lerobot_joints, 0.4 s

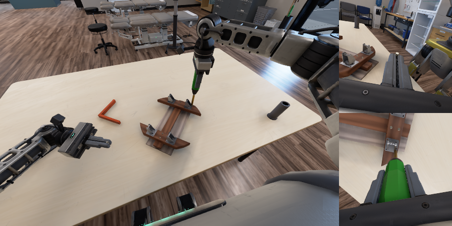R joints 86 44 -85 81 -93 92 -38, 519 -255 193, 0 1 -100, 97 -26 0, 33. L joints 30 47 -49 82 -36 89 -104, 343 137 144, -40 -92 0, -92 40 0, 2. Torso joints 410. Base. Head -15 50. Camera 114 -20 519, 62 -17 -77, -26 -97 0
{"right_j1.pos": 86.5, "right_j2.pos": 44.1, "right_j3.pos": -85.1, "right_j4.pos": 81.5, "right_j5.pos": -92.7, "right_j6.pos": 91.7, "right_j7.pos": -37.8, "right_grip.pos": 30, "left_j1.pos": 29.9, "left_j2.pos": 46.6, "left_j3.pos": -49.0, "left_j4.pos": 81.6, "left_j5.pos": -35.6, "left_j6.pos": 89.1, "left_j7.pos": -103.5, "left_grip.pos": 2, "t1.pos": 410.1, "forward.pos": 0.0, "left.pos": 0.0, "turn_left.pos": 0.0, "pan.pos": -15.0, "tilt.pos": 50.1}

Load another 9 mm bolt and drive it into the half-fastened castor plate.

{"right_j1.pos": 86.0, "right_j2.pos": 44.2, "right_j3.pos": -85.2, "right_j4.pos": 81.6, "right_j5.pos": -92.8, "right_j6.pos": 91.1, "right_j7.pos": -37.8, "right_grip.pos": 21, "left_j1.pos": 30.0, "left_j2.pos": 46.7, "left_j3.pos": -49.0, "left_j4.pos": 81.7, "left_j5.pos": -35.5, "left_j6.pos": 89.1, "left_j7.pos": -103.5, "left_grip.pos": 0, "t1.pos": 409.9, "forward.pos": 0.0, "left.pos": 0.0, "turn_left.pos": 0.0, "pan.pos": -15.0, "tilt.pos": 50.1}
